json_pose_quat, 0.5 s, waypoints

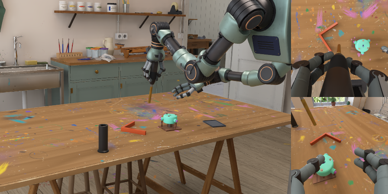R 659 25 162, 40 79 -47, 91 -41 9, 59, tips 0 -39 145, 12 38 147, -12 37 147. L 619 215 270, 19 -1 -98, -10 -100 -1, 22, tips 0 19 145, 12 -19 147, -12 -20 147. Base. Camera -790 1260 553, 80 -57 -21, -58 -82 3
{"right": {"position": [0.659, 0.025, 0.162], "rotation": [0.246, -0.706, -0.486, -0.453], "gripper": 0.059, "thumb": [0.000, -0.039, 0.145], "index": [0.012, 0.038, 0.147], "middle": [-0.012, 0.037, 0.147]}, "left": {"position": [0.619, 0.215, 0.270], "rotation": [0.002, 0.994, -0.049, 0.095], "gripper": 0.022, "thumb": [0.000, 0.019, 0.145], "index": [0.012, -0.019, 0.147], "middle": [-0.012, -0.020, 0.147]}, "base": [0.000, 0.000, 0.000]}

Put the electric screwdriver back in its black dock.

{"right": {"gripper": 0.060, "middle": [-0.012, 0.038, 0.147]}, "left": {"position": [0.556, 0.405, 0.266], "rotation": [0.011, 0.990, 0.102, 0.099], "gripper": 0.007, "thumb": [0.000, 0.008, 0.141], "index": [0.012, -0.010, 0.144], "middle": [-0.012, -0.011, 0.144]}}
